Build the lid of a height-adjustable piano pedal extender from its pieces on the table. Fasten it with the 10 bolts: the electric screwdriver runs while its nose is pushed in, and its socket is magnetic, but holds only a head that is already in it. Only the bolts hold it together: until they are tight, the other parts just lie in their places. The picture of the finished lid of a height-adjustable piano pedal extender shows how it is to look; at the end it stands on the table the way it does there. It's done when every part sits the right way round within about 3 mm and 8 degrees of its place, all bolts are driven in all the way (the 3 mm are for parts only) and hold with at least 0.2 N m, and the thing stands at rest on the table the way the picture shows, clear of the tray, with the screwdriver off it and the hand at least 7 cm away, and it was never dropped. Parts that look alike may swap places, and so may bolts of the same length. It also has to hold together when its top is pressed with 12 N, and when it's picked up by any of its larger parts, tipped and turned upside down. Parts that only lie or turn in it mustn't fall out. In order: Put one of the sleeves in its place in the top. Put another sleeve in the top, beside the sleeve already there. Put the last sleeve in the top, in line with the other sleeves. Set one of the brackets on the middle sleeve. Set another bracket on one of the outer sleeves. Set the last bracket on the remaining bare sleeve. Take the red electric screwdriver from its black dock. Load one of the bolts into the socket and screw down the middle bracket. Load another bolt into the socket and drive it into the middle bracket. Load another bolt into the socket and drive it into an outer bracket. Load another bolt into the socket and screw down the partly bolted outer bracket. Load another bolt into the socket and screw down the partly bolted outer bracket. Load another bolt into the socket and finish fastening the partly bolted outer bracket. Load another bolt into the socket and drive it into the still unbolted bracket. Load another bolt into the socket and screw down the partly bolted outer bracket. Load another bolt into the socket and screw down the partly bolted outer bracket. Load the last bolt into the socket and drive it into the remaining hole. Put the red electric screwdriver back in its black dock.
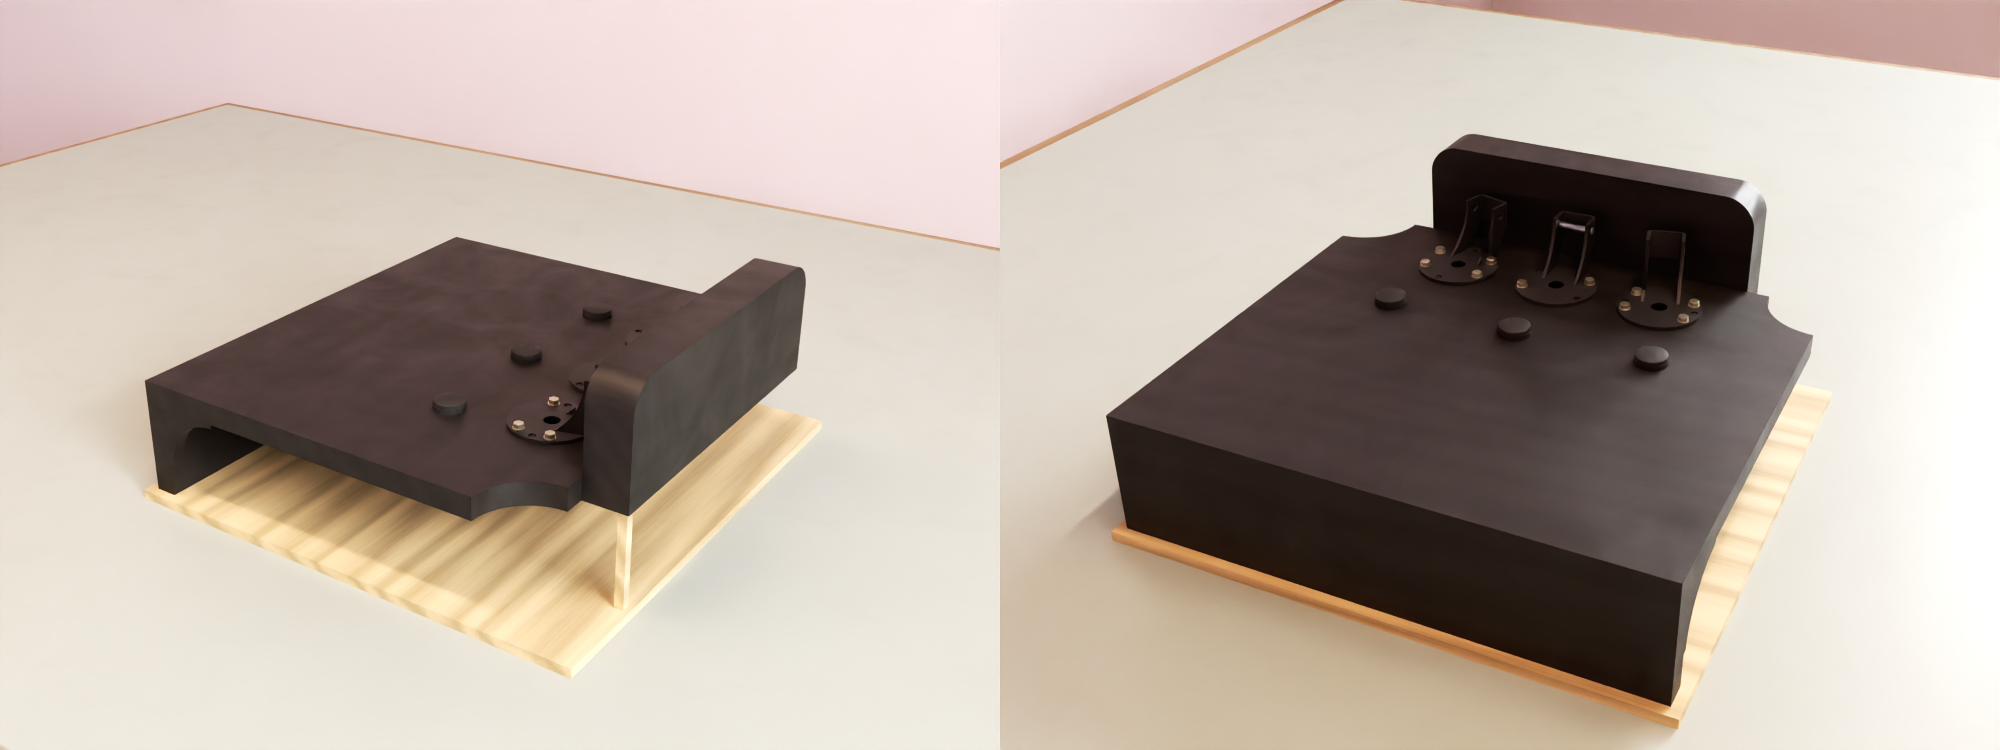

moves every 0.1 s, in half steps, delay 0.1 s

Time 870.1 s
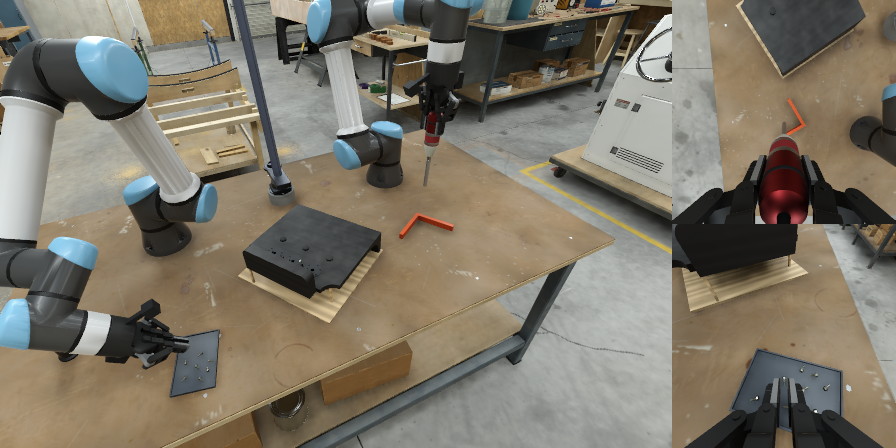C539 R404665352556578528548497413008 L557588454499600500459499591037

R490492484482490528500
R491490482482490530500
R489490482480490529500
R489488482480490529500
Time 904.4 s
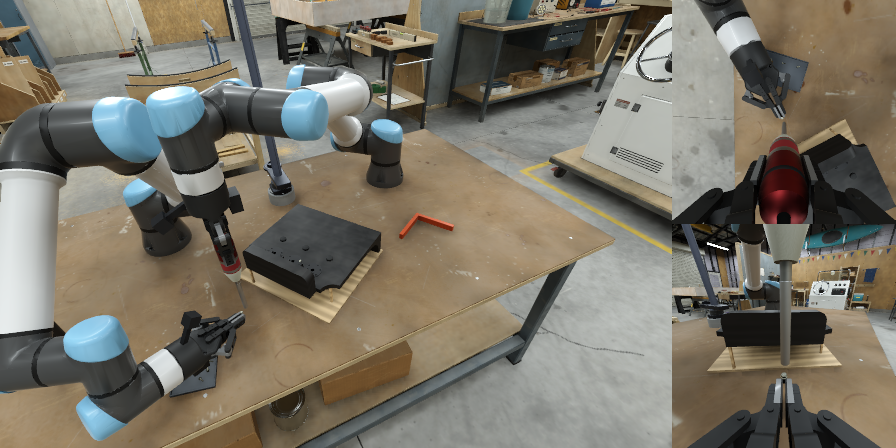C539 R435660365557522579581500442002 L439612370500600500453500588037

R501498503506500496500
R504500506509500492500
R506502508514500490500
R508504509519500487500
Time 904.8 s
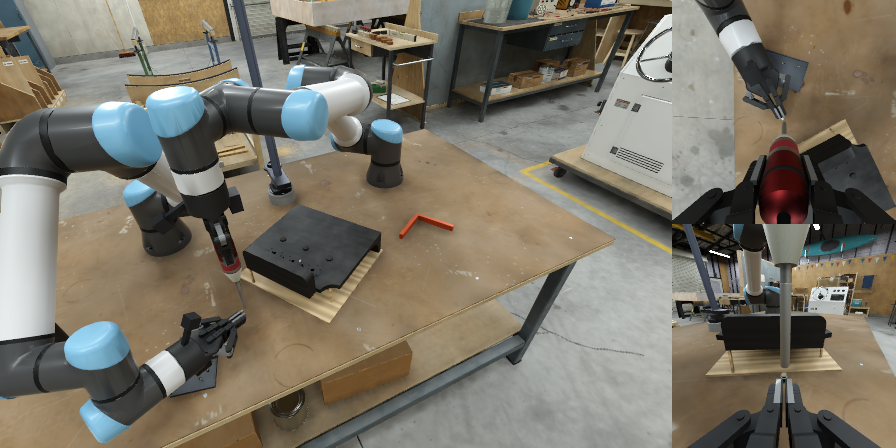C539 R436660366558515580581500441003 L439612370500600500453500588037

R508504509519500487500
R506502506514500490500
R506500502511500493500
R504500501508500496500
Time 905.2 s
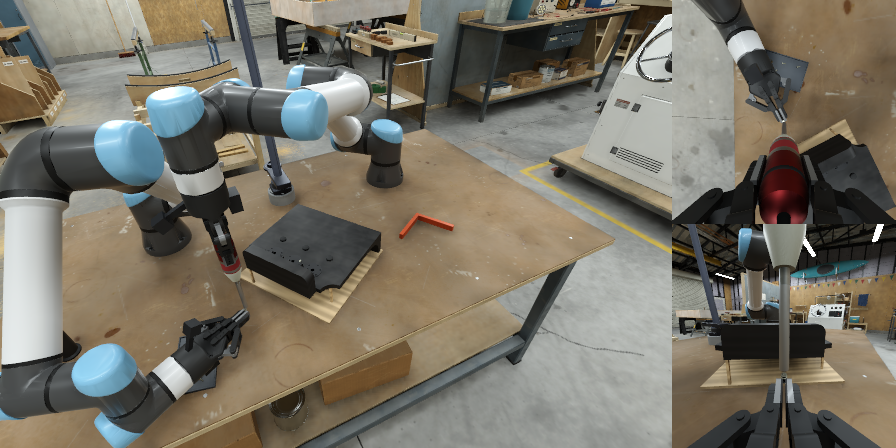C539 R438660367559502581581500441003 L439612370500600500453500588037

hold
R500498500501500498500
R498496499
R498494499
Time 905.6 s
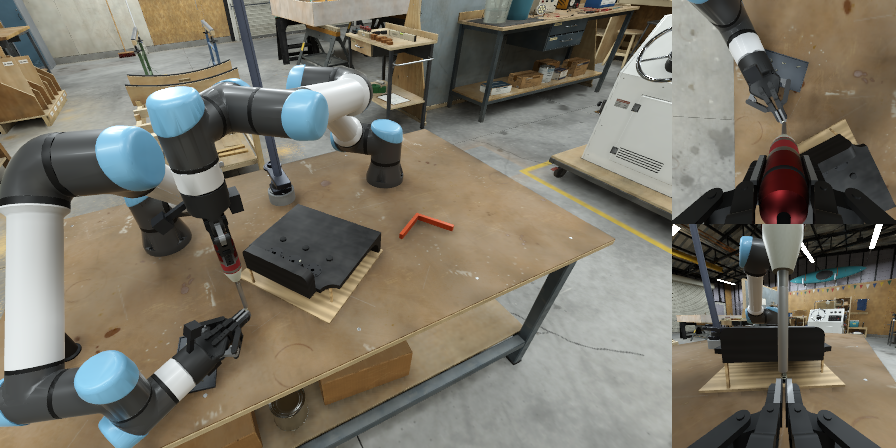C539 R438660367559500581581500441003 L439612370500600500453500588037

hold
R500496500
R500494500
hold
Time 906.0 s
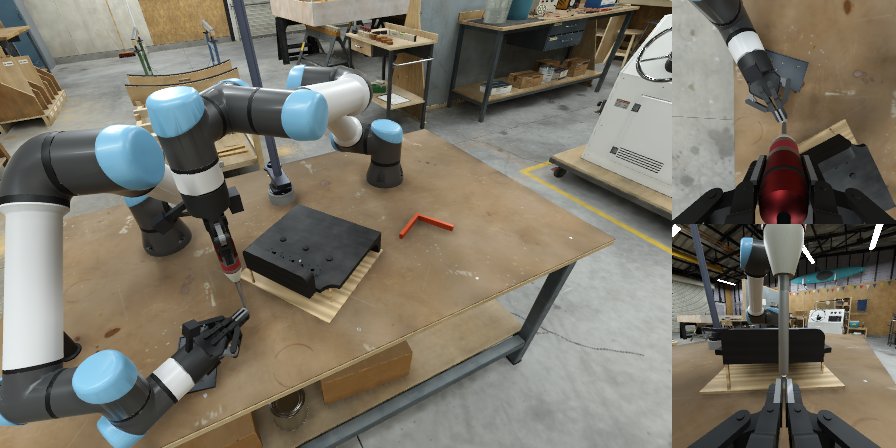C539 R438659367559500581581500441003 L439612370500600500453500588037

hold
hold
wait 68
R501498503500500500506
R507498504
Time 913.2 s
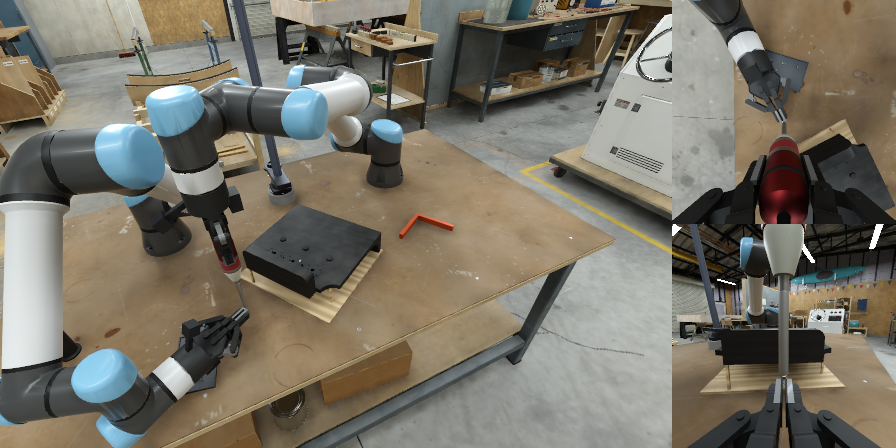C539 R438659367559500581581500441003 L439612370500600500453500588037

R505498504
R495498503
R489498501
R493500502
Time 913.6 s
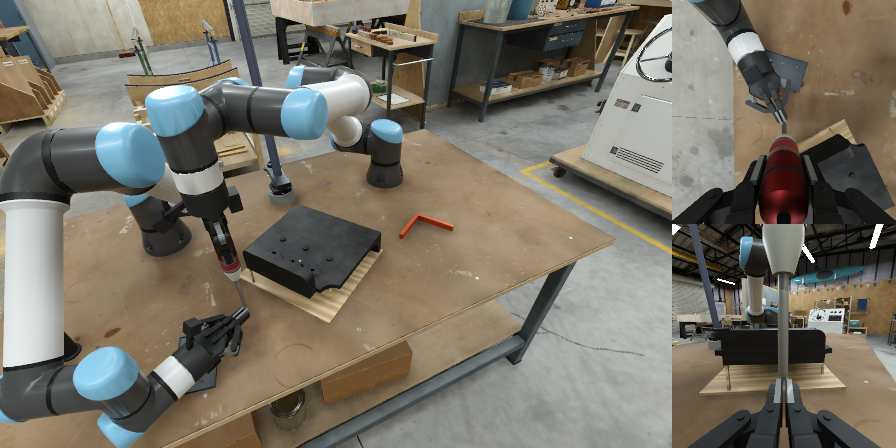C539 R437659368559500581581500441002 L439612370500600500453500588037

R501500503 L502502501500498500500
R508498501 L502500501500490500500
R511496499 L500500500500476500500
L498500499500458500500
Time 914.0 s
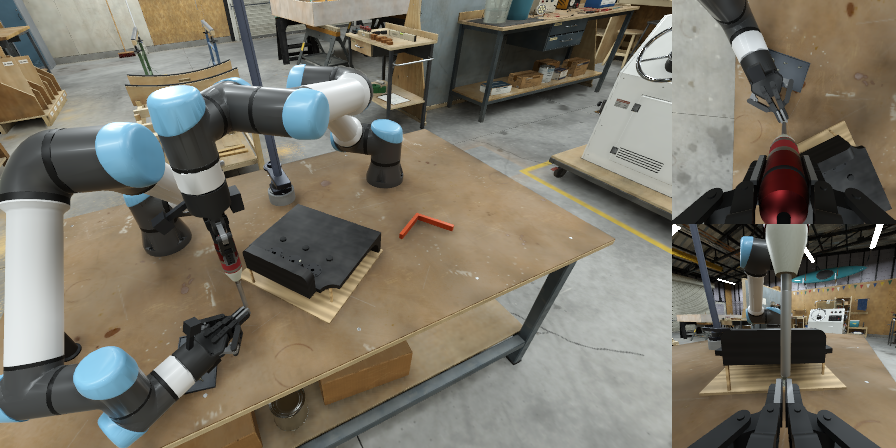C539 R438658368558500581581500442002 L439612370500600500445500584037

R500496500 L498500499500444500500
R492496499 L497500501499438502500
R490498499 L498500499499436502500
R497500501 L500498500501436503500
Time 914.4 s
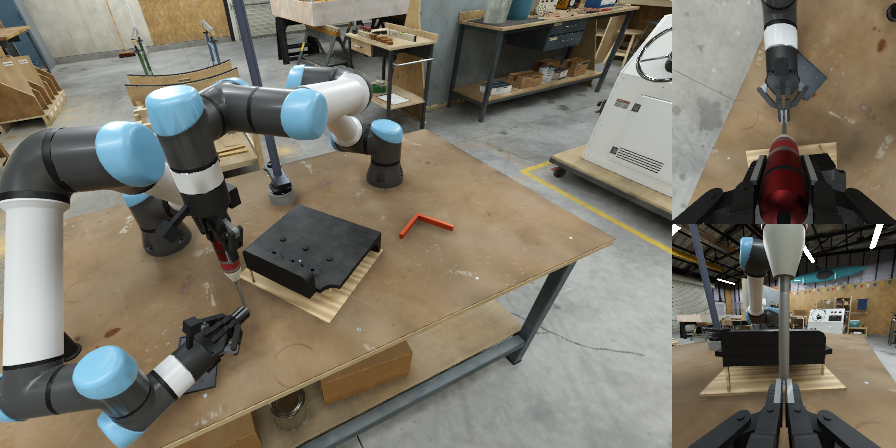C539 R437658368559500581581500441002 L439612370500600500414500552037

R504500501 L502498501502436501500
L500500500500436500500
L498500499500434500500
R500498500 L500500500499434502500
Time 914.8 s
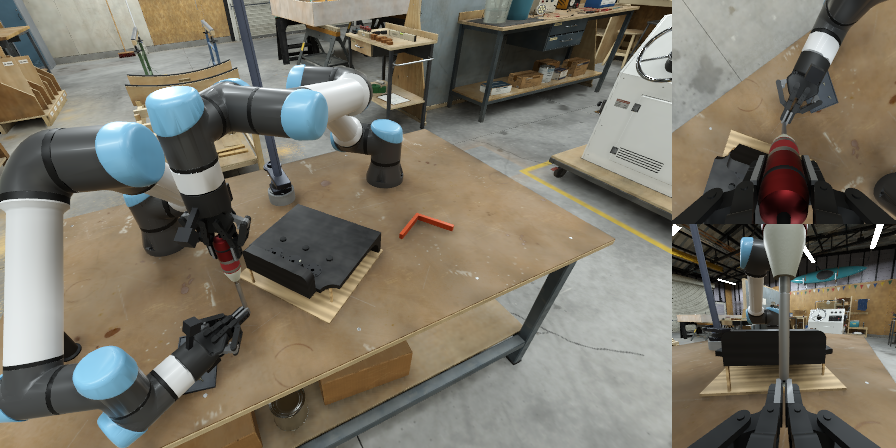C539 R438658368558500581581500442002 L439612370500600500400500505037

L500500500499452502500
L500500500500486500500
R500498500 L499500502502510501500
L499500502500520500500
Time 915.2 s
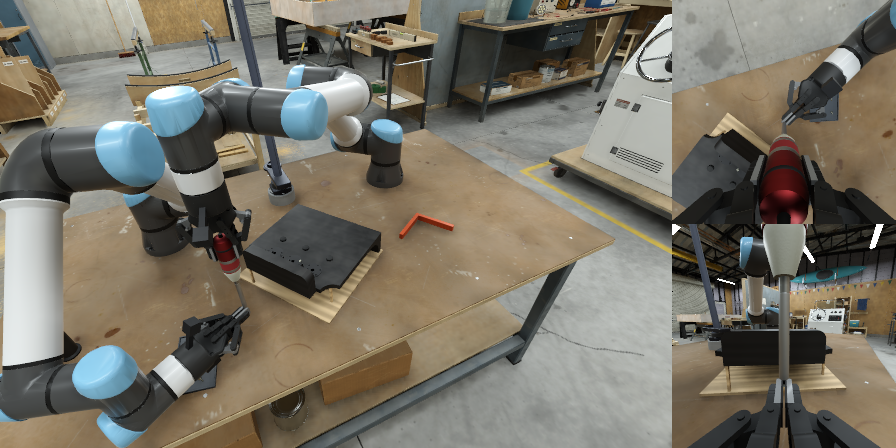C539 R438658368559500581581500441002 L439612370500600500401500488037

L499500502500522500500
L502500501502518501500
R499500502 L502502501502512501500
hold
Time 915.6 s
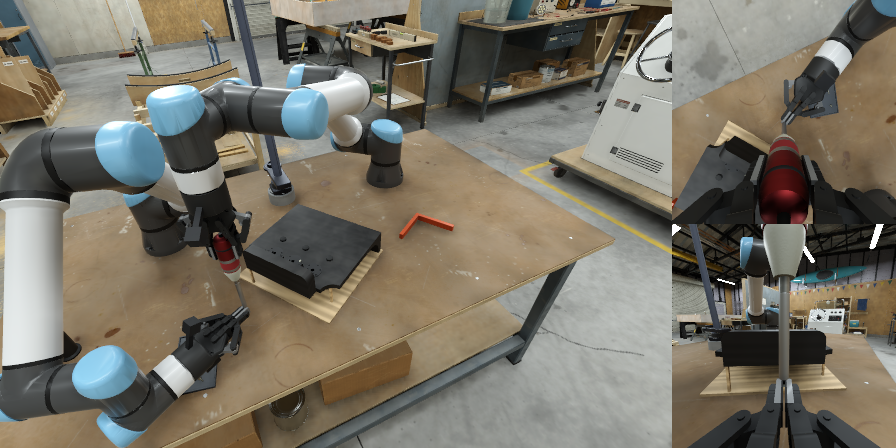C539 R438658368559500581581500441002 L439612370500600500400500501037

hold
L500500500
hold
hold
hold
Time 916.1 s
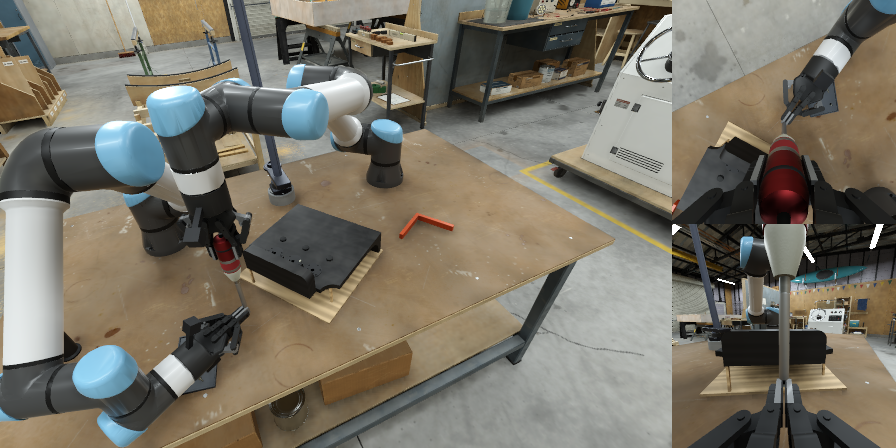C539 R438658368559500581581500441002 L439612370500600500400500502037

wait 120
R500500500500500500514
R500500500500500500503
hold
hold
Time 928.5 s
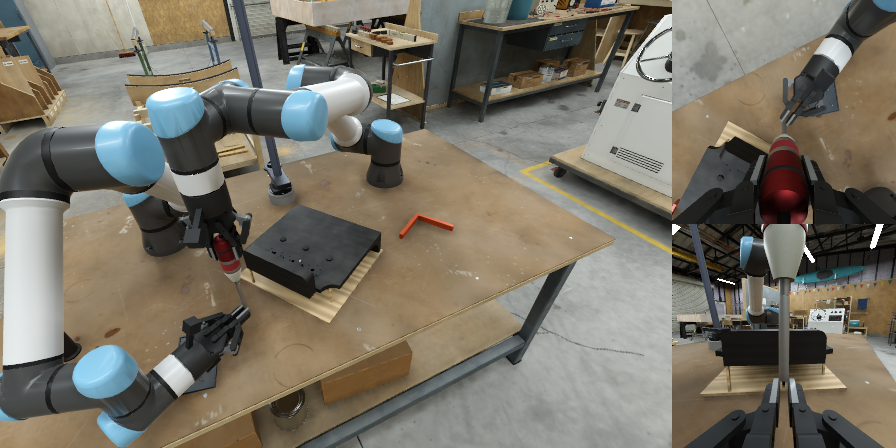C539 R438658368559500581581500441009 L439612370500600500400500502037

hold
R492504491
R482508477
R476508465501502504500
R473502460501508511500
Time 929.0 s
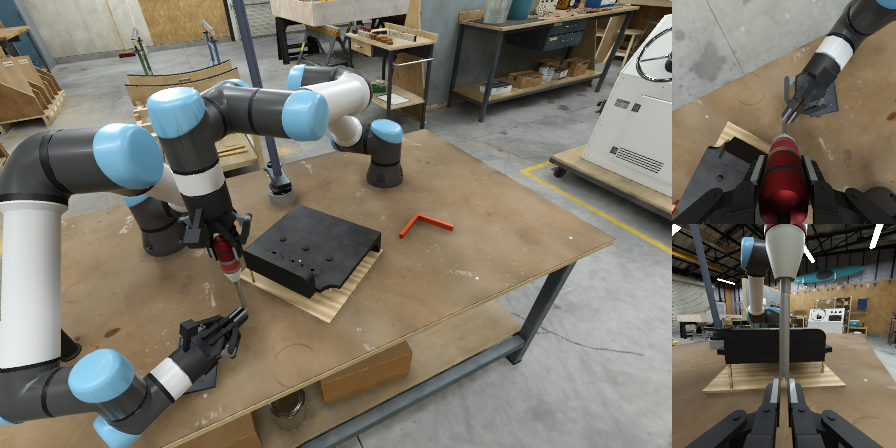C539 R435659365559500581581501441008 L439612370500600500400500502037

R476502469503514518500 L503488503500502500500
R482504484503518524500 L509472505
R487506494503520530500 L521452513500506500500
R487506496500520532500 L537438529500510500500
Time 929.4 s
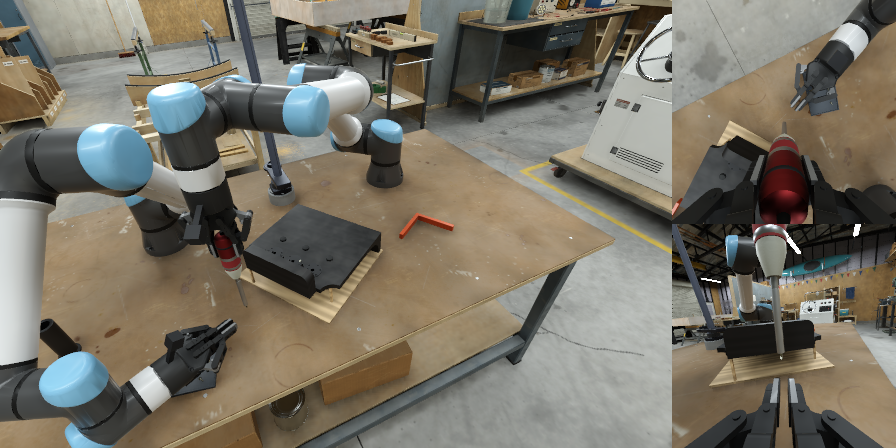C539 R431660360566508574573514433008 L441608371500600500400500503037

R487506496500522532500 L552432540500514500500
R485506495500522532500 L562436548500516500500
R485506495500522532500 L570452555500518500500
R485504495500522532500 L579464562500520500500
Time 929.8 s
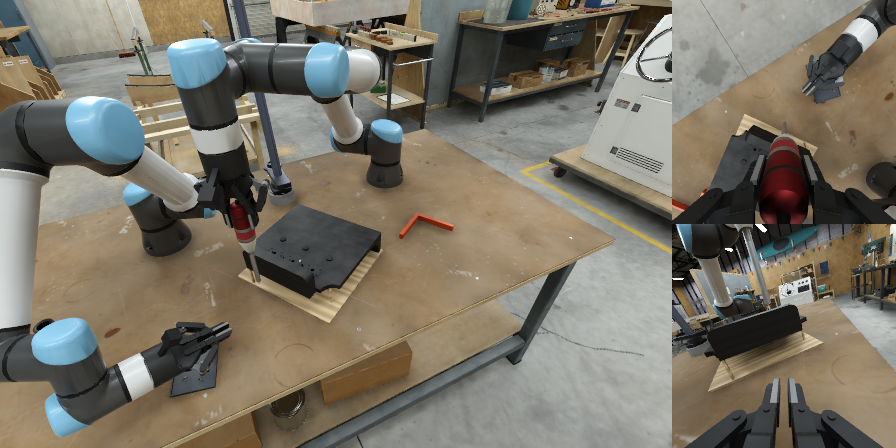C539 R427662359574523564557530423008 L452596380499600500401499514037

R485504495502522532500 L580482564501520498500
R484506497502520532500 L577504561501518498500
R486506498500520532500 L572524557501518498500
R486506498500522532500 L570540555501518498500
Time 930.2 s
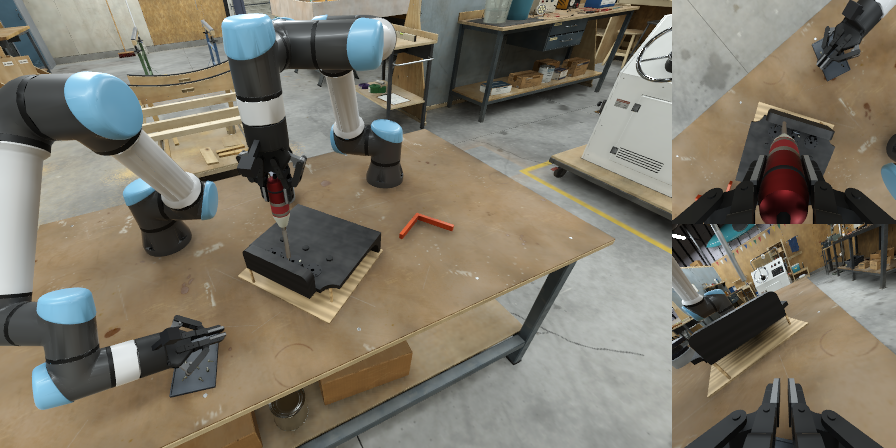C539 R424663358575539553536543417008 L469594393499600500404499529037

R485506495500522532500 L555548545501514498500
R483506494500522532500 L539546530501510498500
R485506495502522532500 L520544515
R487508496502522532500 L509544505
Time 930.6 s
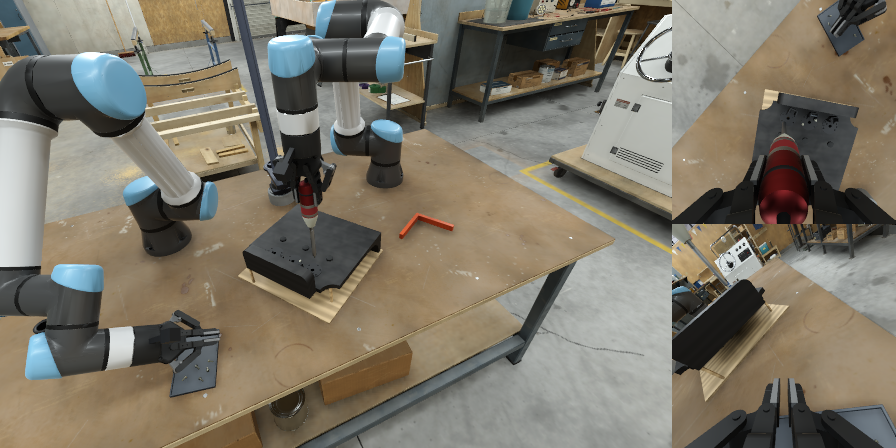C539 R420664357572556541511549414008 L480605401500600500407500538037

R485508495500520532500 L502540501
R485508495500520532500 L498530499
R485508495502522532500 L498518499
R483508494502522532500
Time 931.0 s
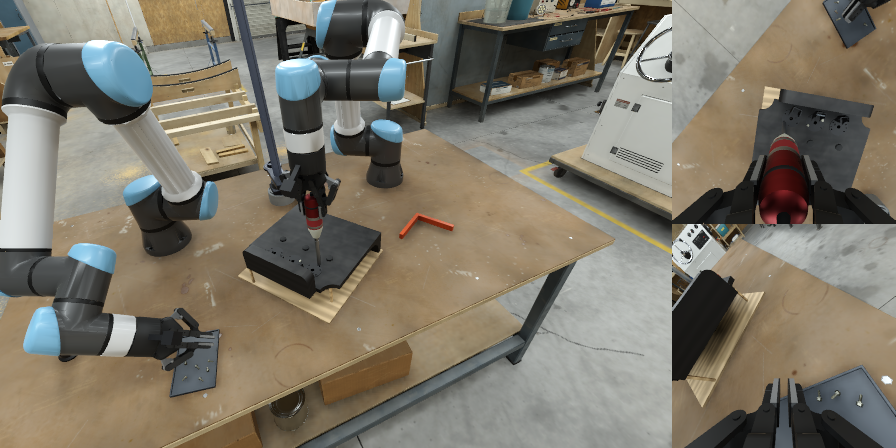C539 R417666355563571532486551415008 L480613402500600500407500538037

R483506494500522532500
R484504497500520532500
R484506497502520532500
R485506495502522532500
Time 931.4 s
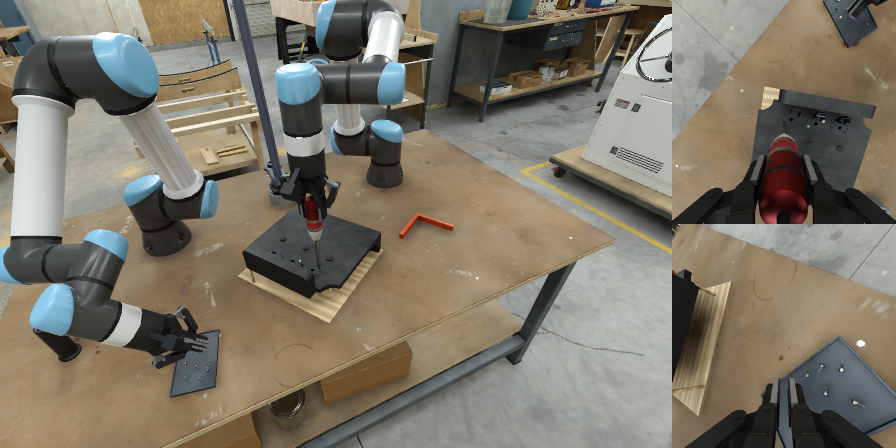C539 R413668354549584524461545420008 L480613402500600500407500538037

R485506495503522530500
R485504495502520532500
R485504495502520532500
R483504494500520532500
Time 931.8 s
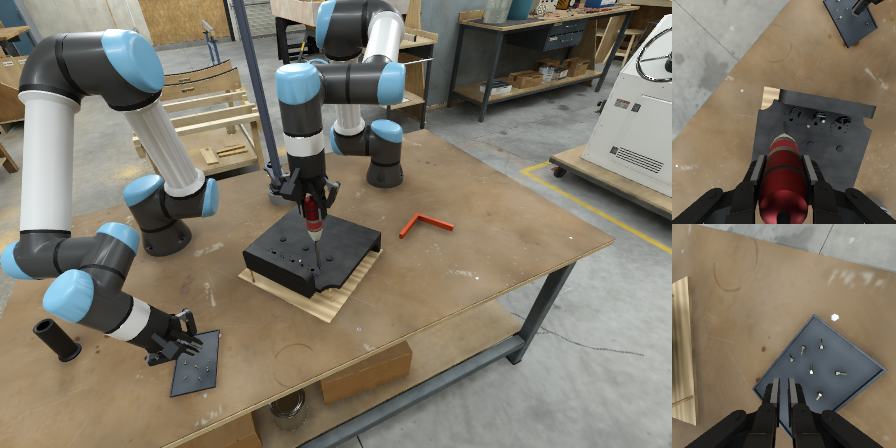C539 R410669353531593519439535429008 L480613402500600500407500538037

R482506496500520532500
R483506494502522532500
R485506495503522530500
R484506497503520530500
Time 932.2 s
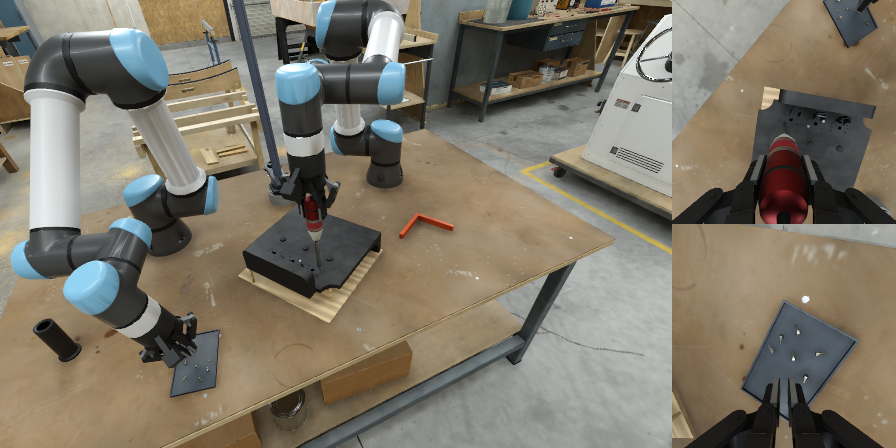C539 R406670352512598517422520441008 L480613402500600500407500538037

R484504499503518530500
R486502498502516526500
R490502499500512519500
R494502500502508513500
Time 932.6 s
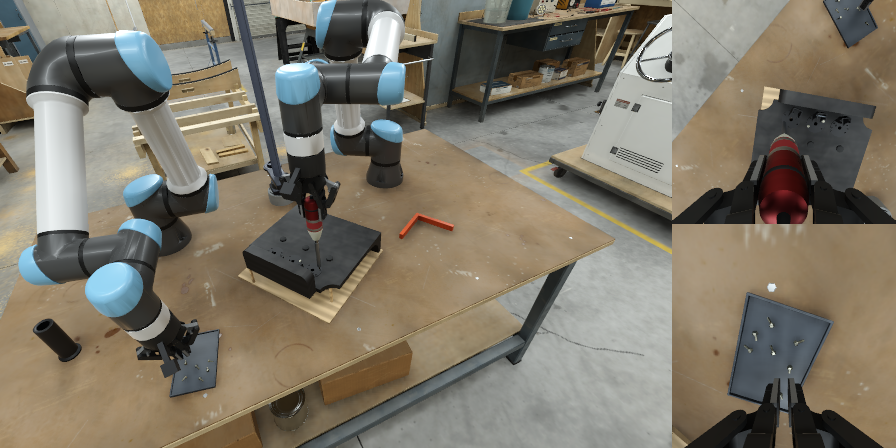C539 R403671352495598518412504452008 L480613402500600500407500538037

R496502499501506509500
hold
R500500500
hold
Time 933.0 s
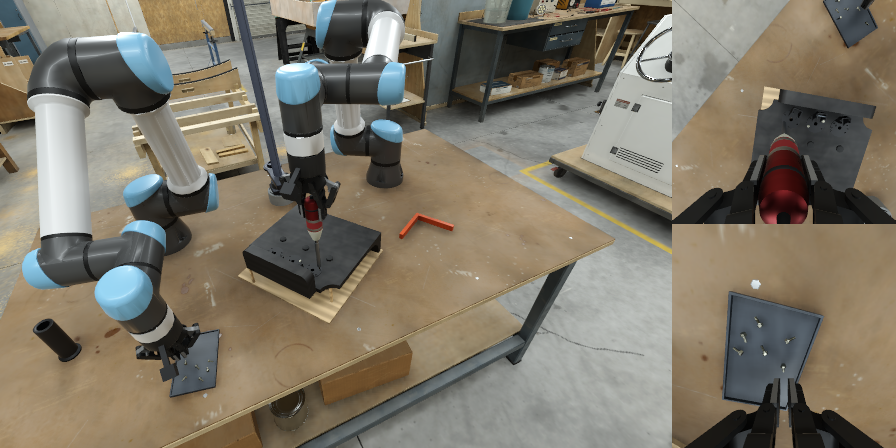C539 R402671351491598519410500456008 L480613402500600500407500538037

hold
hold
hold
hold
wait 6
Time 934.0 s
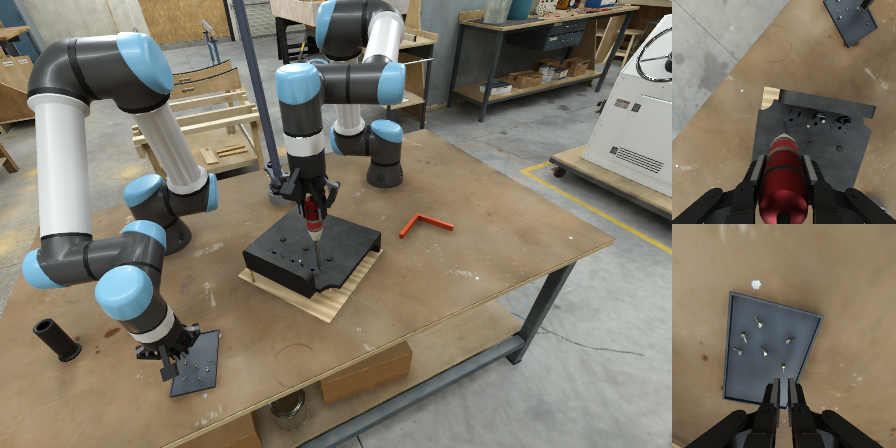C539 R402671351491598519410500456008 L480613402500600500407500538037

hold
hold
hold
hold
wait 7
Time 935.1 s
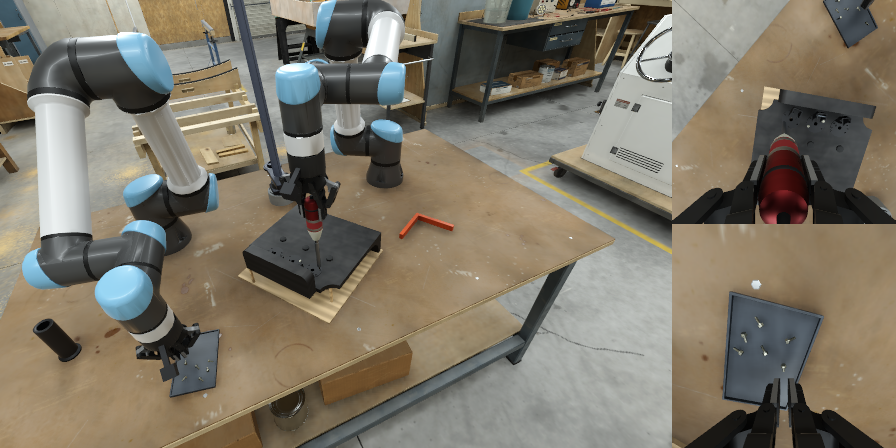C539 R402671351491598519410500456008 L480613402500600500407500538037

hold
hold
hold
hold
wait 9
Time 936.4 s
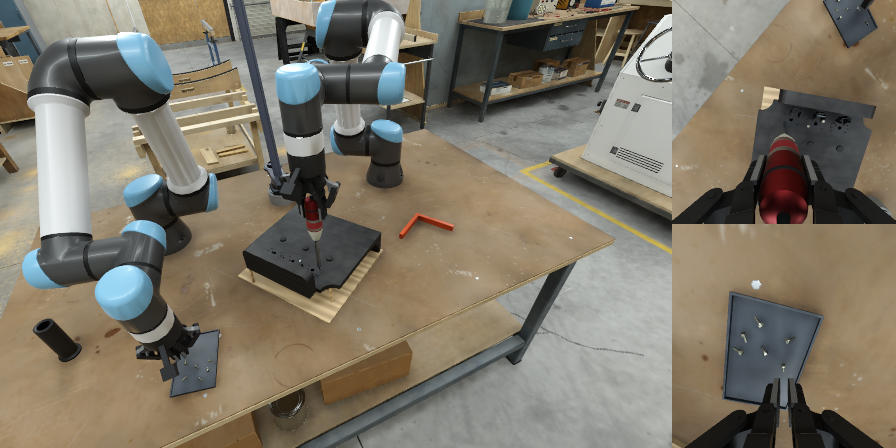C539 R402671351491598519410500456008 L480613402500600500407500538037

hold
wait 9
R500504500500498500500
R501510503
R501512503500498500500
